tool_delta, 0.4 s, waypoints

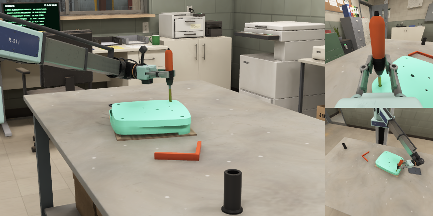R 21 300 1821, 80 -2 -60, -60 0 -80, 30. Base. Camera 473, 0 23 97, 100 1 0

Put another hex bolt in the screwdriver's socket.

R500501491500496500470 B500500500
